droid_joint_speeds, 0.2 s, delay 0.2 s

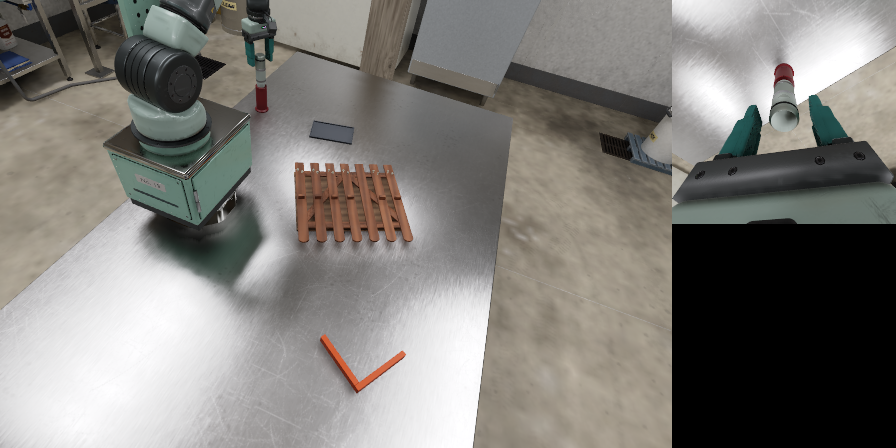R joints -81 45 25 95 -25 45 -38, -77 484 185, 0 0 -100, -41 -91 0, 60. Camera 527 -560 773, -16 64 -75, 92 37 12

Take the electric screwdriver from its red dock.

[-0.03, 0.10, -0.04, -0.01, -0.05, -0.10, 0.04, 0.36]
